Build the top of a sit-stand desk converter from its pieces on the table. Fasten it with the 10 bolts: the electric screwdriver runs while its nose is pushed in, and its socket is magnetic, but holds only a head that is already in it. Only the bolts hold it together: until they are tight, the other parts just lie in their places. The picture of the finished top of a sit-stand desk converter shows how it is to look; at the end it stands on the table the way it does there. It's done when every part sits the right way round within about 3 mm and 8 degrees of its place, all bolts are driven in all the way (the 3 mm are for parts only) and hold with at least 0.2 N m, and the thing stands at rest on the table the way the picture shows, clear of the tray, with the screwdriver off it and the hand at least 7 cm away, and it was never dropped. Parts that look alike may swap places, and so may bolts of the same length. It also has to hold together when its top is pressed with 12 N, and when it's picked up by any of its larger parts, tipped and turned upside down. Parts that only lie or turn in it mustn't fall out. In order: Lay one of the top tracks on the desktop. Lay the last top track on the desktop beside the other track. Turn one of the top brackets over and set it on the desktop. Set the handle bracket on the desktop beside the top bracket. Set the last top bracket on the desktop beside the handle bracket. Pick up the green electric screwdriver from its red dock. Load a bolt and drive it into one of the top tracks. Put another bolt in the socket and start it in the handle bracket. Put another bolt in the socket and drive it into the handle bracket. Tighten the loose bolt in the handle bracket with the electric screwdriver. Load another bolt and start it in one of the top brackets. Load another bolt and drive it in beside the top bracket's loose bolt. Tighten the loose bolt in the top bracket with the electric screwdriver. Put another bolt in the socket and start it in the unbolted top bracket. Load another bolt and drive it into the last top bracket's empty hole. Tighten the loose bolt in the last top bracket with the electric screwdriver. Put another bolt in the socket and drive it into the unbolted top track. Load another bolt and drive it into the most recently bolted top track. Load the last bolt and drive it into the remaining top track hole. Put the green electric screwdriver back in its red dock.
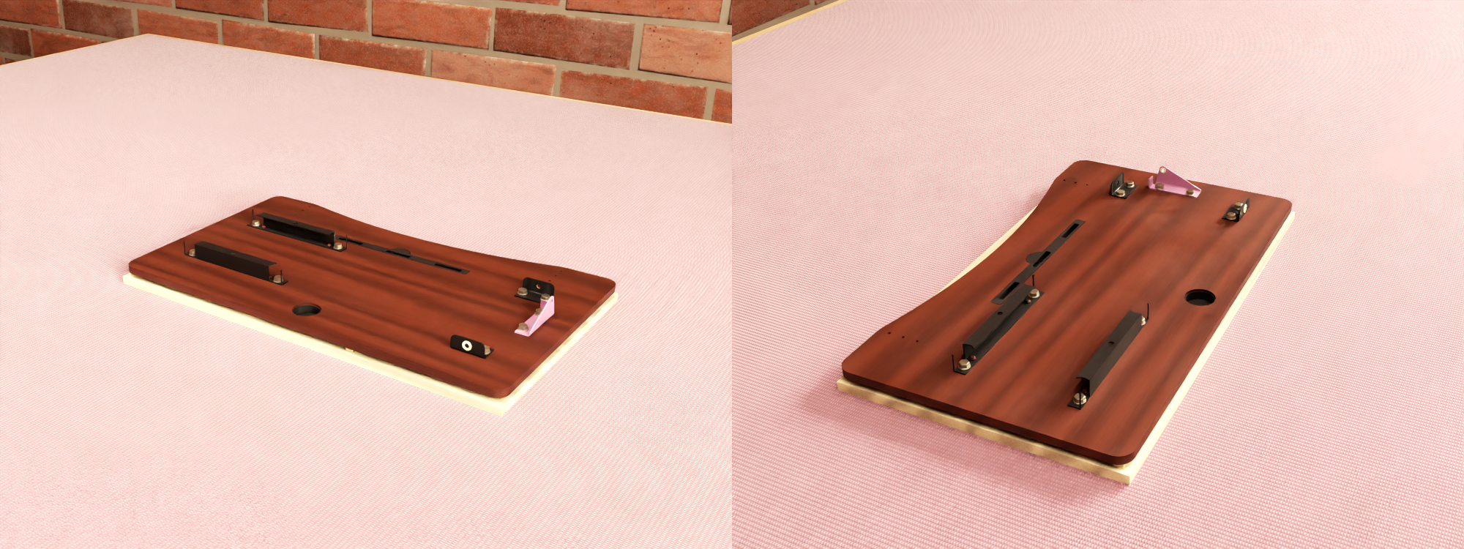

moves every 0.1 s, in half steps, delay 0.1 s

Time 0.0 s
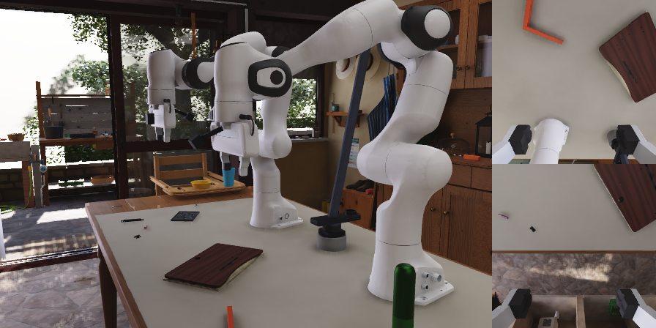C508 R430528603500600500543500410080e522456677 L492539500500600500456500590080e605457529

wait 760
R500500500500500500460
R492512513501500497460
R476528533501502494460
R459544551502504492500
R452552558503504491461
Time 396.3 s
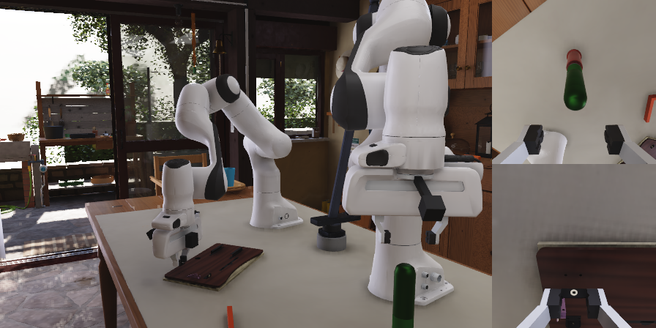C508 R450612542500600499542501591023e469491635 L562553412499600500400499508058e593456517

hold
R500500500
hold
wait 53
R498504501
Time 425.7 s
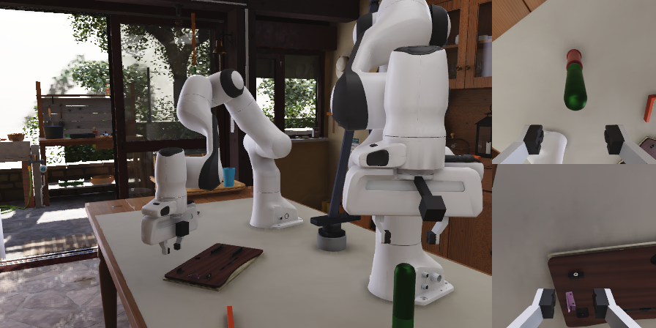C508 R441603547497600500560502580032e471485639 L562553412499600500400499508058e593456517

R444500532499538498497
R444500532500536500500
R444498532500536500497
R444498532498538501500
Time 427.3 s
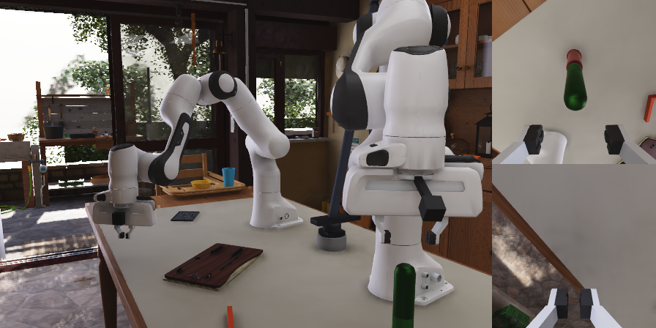C508 R401603580498600500598502479011e466483649 L562553412499600500400499508058e593456517

R492500560500538500500
R491500563500538500500
R491500563500536500503
R491500563500536500500
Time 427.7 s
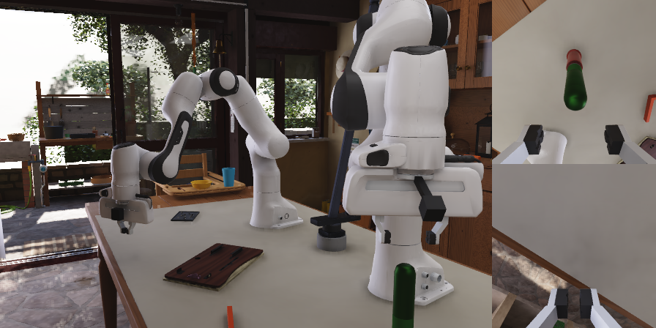C508 R399603593498600500588502452011e469479653 L562553412499600500400499508058e593456517

R493500562499536498500
R494500564501536497497
R492500565502536499500
R491500563500536500500
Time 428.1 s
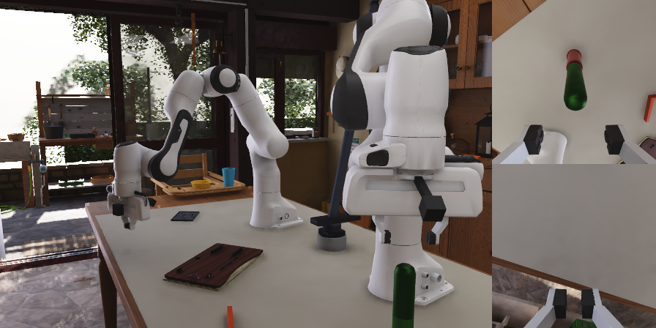C508 R397603607499600500572501430010e470476657 L562553412499600500400499508058e593456517

R493500562500538500500
R493500562500538500500
R493498562500536500500
R492498565500536500500
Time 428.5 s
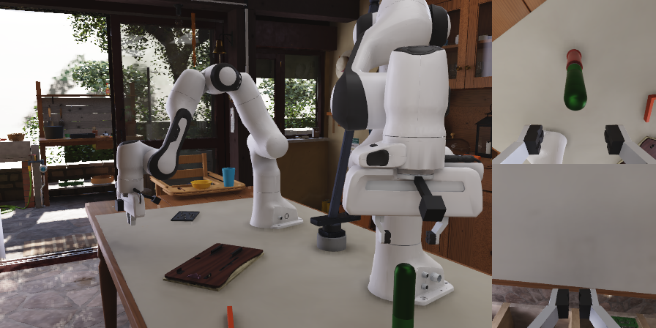C508 R396603621499600500549500413009e472474660 L562553412499600500400499508058e593456517

R493498562500536500500
R493498562502536499500
R494500564502538499500
R494500564500538500500
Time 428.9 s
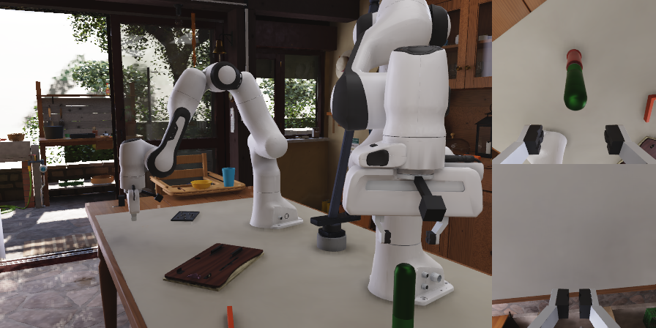C508 R394603634499600500523500403009e473472663 L562553412499600500400499508058e593456517

R492500565500536500500
R492500565500536500500
R491500563500536500500
R491500563500538500500
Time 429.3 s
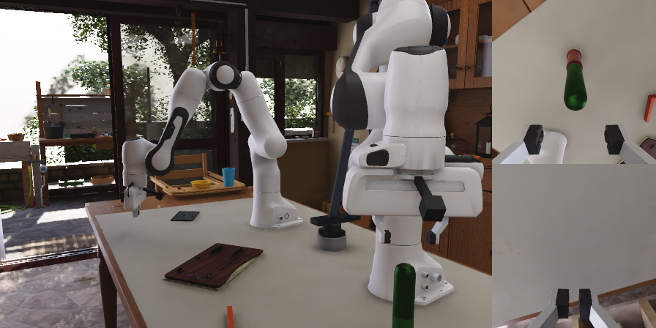C508 R393602648499600500495500400009e474471667 L562553412499600500400499508058e593456517

R496500563500538500500
R497500562500536500500
R499500560500536500500
R505500559502536499500
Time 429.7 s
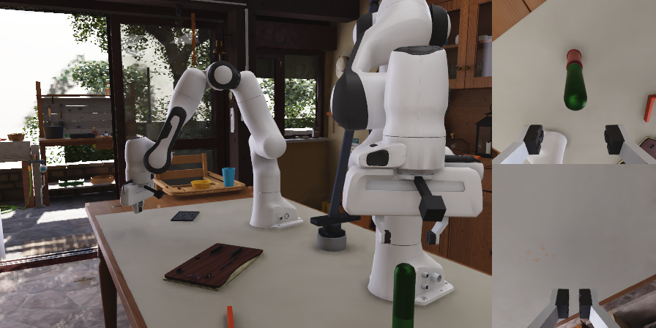C508 R392603661499600500467499406009e474470669 L562553412499600500400499508058e593456517

R513498556502536499500
R520498552500536500500
R526500550500538500500
R532502548500538500500
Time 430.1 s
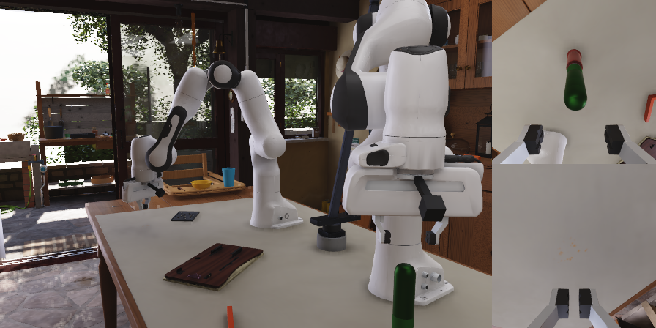C508 R396602672499600500442499419009e476469672 L562553412499600500400499508058e593456517

R538500547500536500500
R544500545499536498500
R545498542500536500500
R546500544502538499500
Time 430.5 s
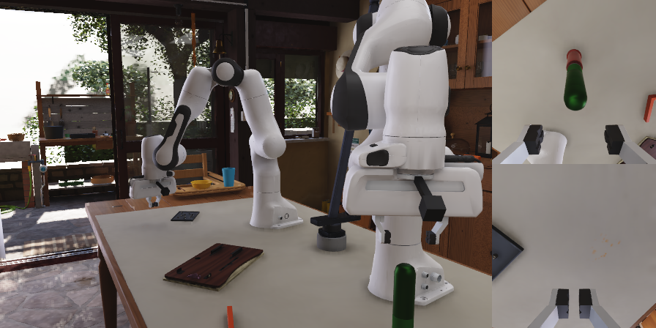C508 R403602681499600499424499435009e479467674 L562553412499600500400499508058e593456517

R547500543501536497500
R547502543501536497500
R547500543500536500500
R547500543500536500500
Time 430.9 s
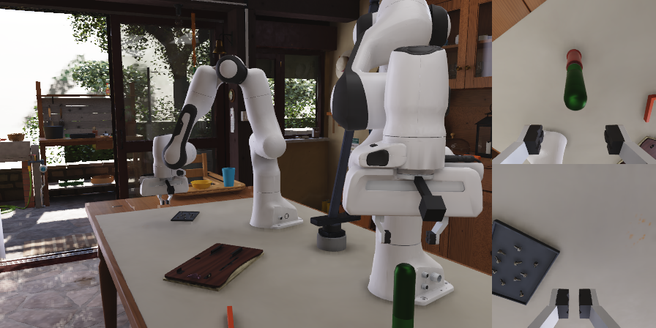C508 R413602690500600500409499459009e484464677 L562553412499600500400499508058e593456517

R546498544500538500500
R546500544502538499500
R546500541502536499500
R545500540499534498500
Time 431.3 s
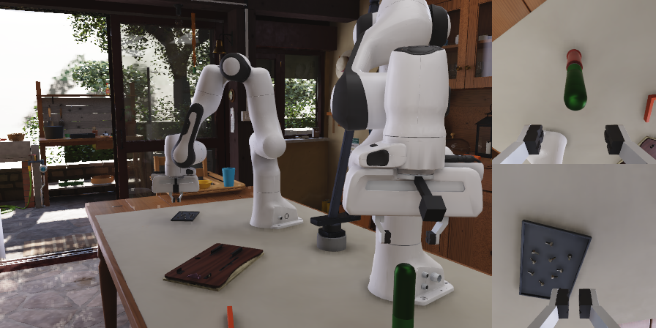C508 R424602701499600500401499489009e490461681 L562553412499600500400499508058e593456517

R538500535499530498500
R528502527500522500500
R514500514502512499500
hold
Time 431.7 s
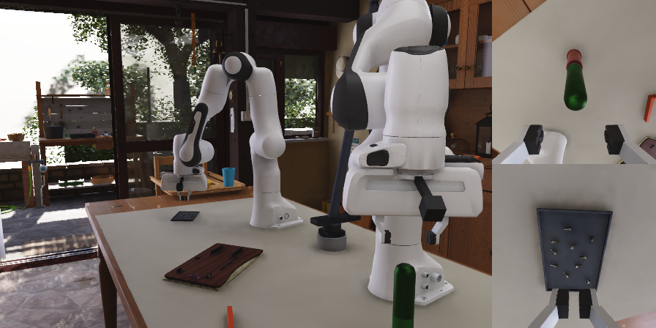C508 R430602706499600500400499507009e493460683 L562553412499600500400499507058e593456517

R500500500500500500500
hold
hold
R500500500
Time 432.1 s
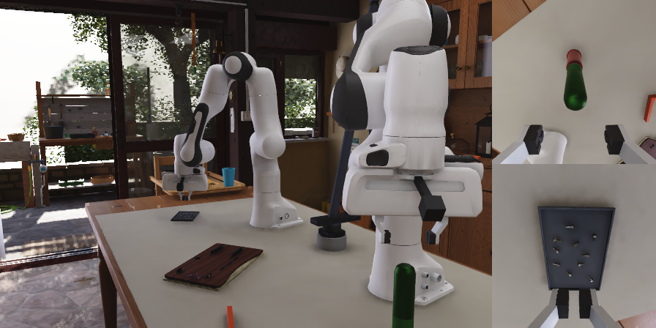C508 R430602707499600500400499507009e493460683 L562553412499600500400499508058e593456517

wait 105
R500500500500498500500
R498502501500488500500
R498504504500476500500
R498504504500468500500
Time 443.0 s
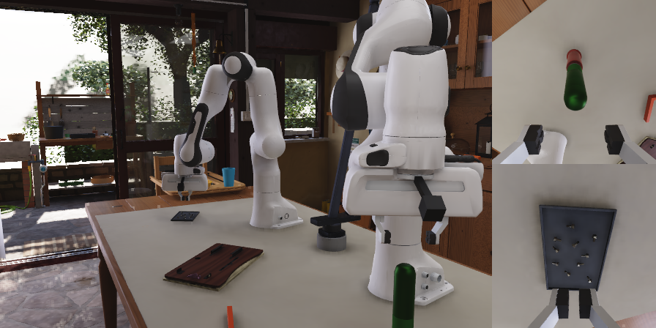C508 R430602707499600500400499501009e493460683 L562553412499600500400499508058e593456517

R499504503500466500500
R499506506500464500500
R499506506500462500500
R498506504500462500500
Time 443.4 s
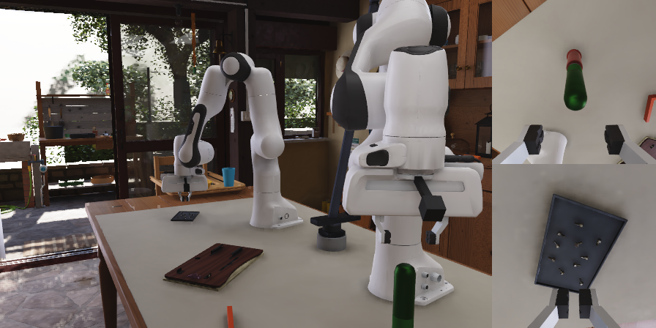C508 R430603708500600500403500474009e491461683 L562553412499600500400499508058e593456517

R498506504500464500500
R498506504500464500500
R498504504500464500500
R498504504500464500500
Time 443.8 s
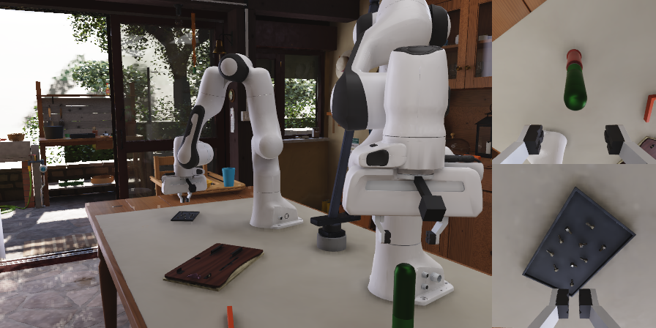C508 R430605709500600499417500445009e489462684 L562553412499600500400499508058e593456517

R498504504501464502500
R498506504501464502500
R499506503502464499500
R499506503502464499500
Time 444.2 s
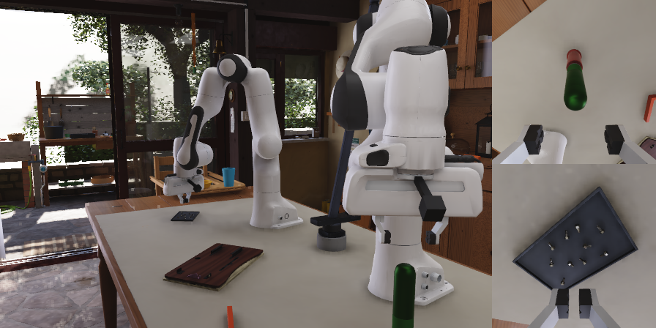C508 R430606710500600500435500424009e488462684 L562553412499600500400499508058e593456517

R498504504500464500500
R499504506500464500500
R498504504500464500500
R498506504500464500500
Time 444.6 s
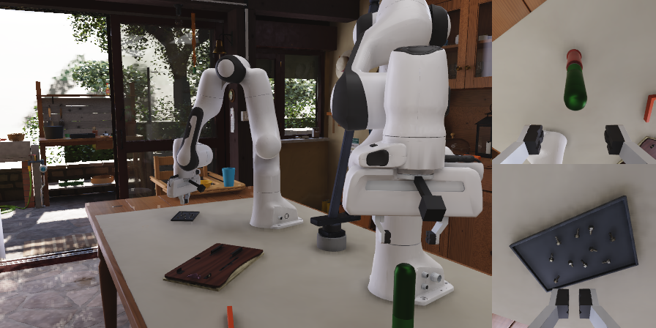C508 R429607711500600501456501410009e487463685 L562553412499600500400499508058e593456517

R499506506500464500500
R499506506500464500500
R498506504500464500500
R498506504500462500500
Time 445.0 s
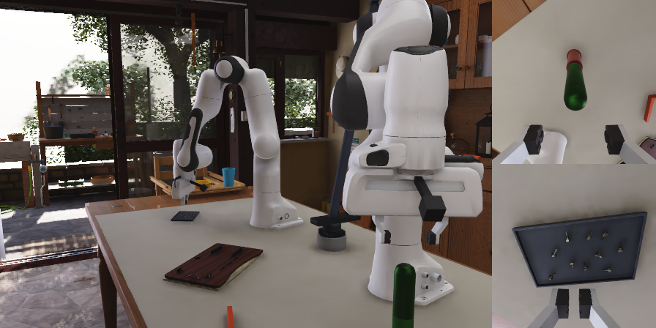C508 R429608712500600501486501401009e485464686 L562553412499600500400499508058e593456517

R498504504500464500500
R498504504500464500500
R498506504500464500500
R498506504500464500500
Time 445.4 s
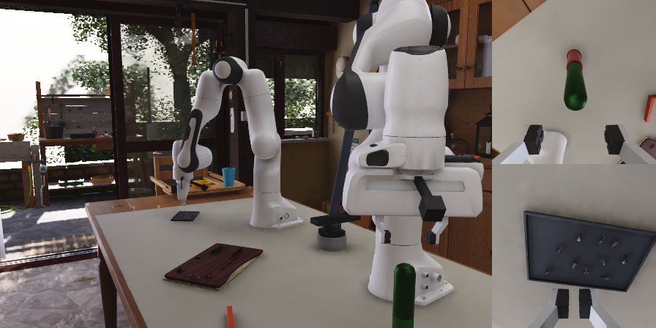C508 R428609713500600501511501401009e484464688 L562553412499600500400499508058e593456517

R498506504500464500500
R499504503498464501500
R501504504498464501500
R499504506500464500500
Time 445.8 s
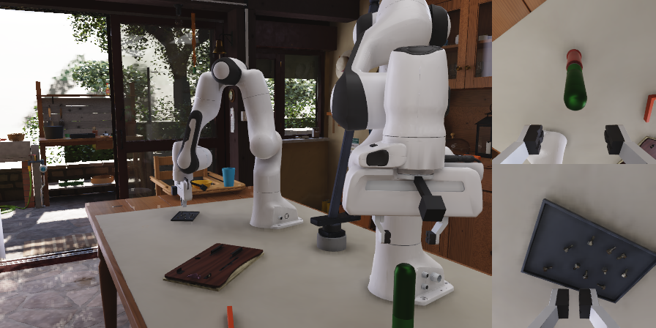C508 R428610714500600500541500409009e483465690 L562553412499600500400499508058e593456517

R498506504500464500500
R498506504500464500500
R499504506500464500500
R498504504500462500500
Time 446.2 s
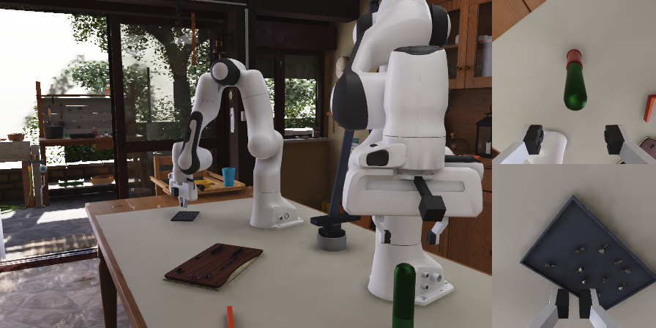C508 R427611715500600501565501424009e482466692 L562553412499600500400499508058e593456517

R498504504500462500500
R499506503500464500500
R498504504501464502500
R499506506500464500500
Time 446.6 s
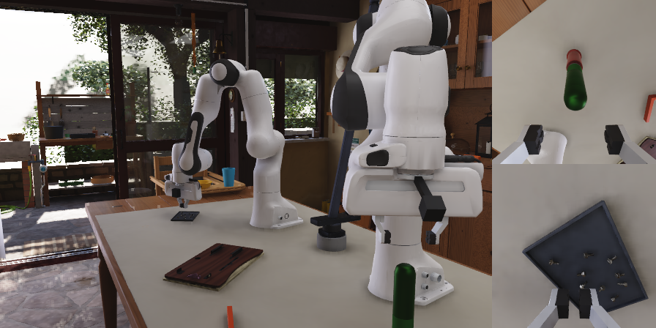C508 R427612716500600501584501445009e482467694 L562553412499600500400499508058e593456517

R498506504498464501500
R499506503498464501500
R498504504500464500500
R498504504500464500500
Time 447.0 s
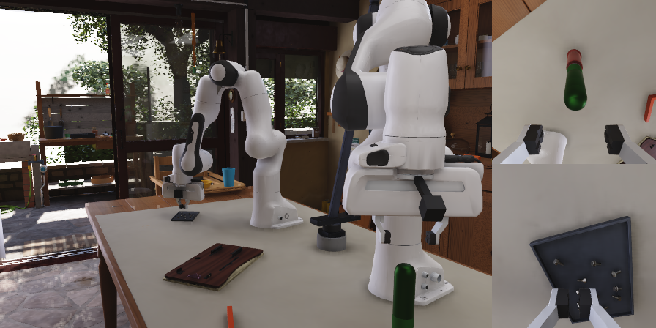C508 R426613717499600501596501471009e481468697 L562553412499600500400499508058e593456517

R499506506500464500500
R498506504500464500500
R498506504500464500500
R498504504500464500500
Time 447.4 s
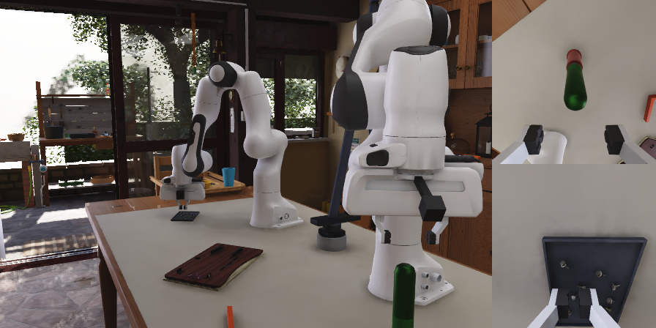C508 R426614717499600501600501495009e481468698 L562553412499600500400499508058e593456517

R499504506500464500500
R498504504500462500500
R498506504498464501500
R498506504498464501500
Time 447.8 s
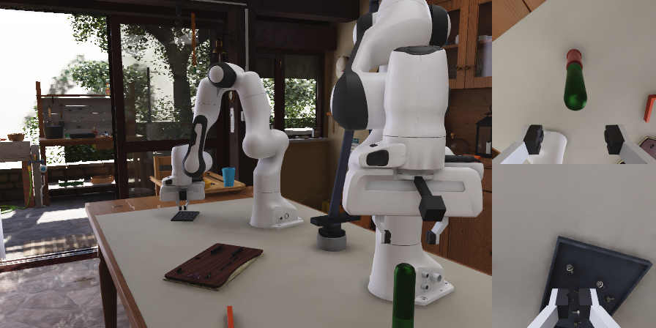C508 R425616718499600500596501527009e480469702 L562553412499600500400499508058e593456517

R501506504500466500500
R499504503500470500500
R499502503500478500500
R499500503500488500500
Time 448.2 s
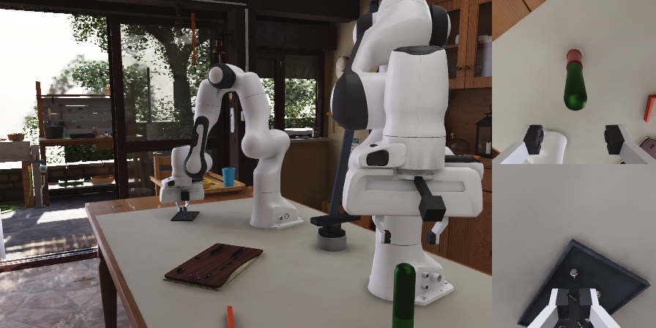C508 R425617719499600500589501546009e480470704 L562553412499600500400499508058e593456517

hold
hold
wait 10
R500502500
R500510500
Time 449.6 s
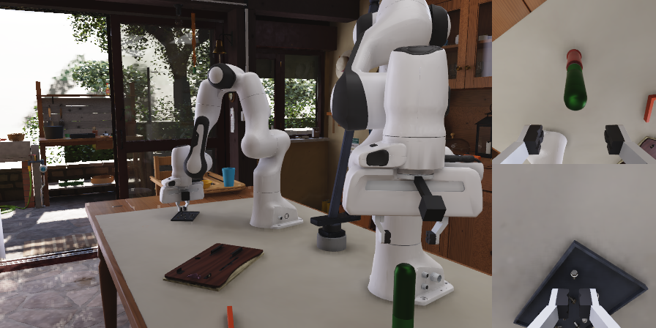C508 R425617719499600500587501549009e480470704 L562553412499600500400499508058e593456517

R500514500
R500512500
R500506500
R500504500
